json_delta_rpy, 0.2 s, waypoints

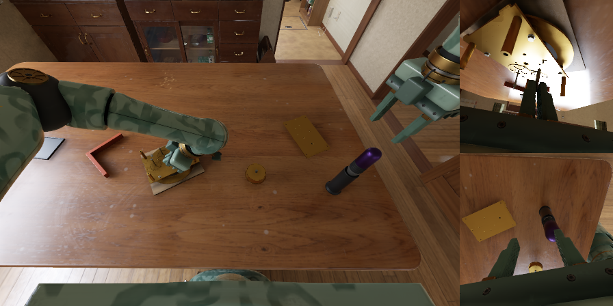R 436 -345 249, 0 0 -100, -97 -25 0, 56. L 465 188 75, 16 69 -71, -98 22 -1, 5. Base. Head 0 55. Camera 167 0 533, 57 0 -82, 0 -100 0

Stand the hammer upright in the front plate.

{"right": {"position": {"x": 0.1, "y": -0.1, "z": -0.1}, "rotation": {"roll": -0.3, "pitch": -0.1, "yaw": -0.5}}, "left": {"position": {"x": 0.7, "y": -1.3, "z": -6.8}, "grip": 0.00}, "base": {"forward": 0.0, "left": -0.6, "turn_left": 0.0}}
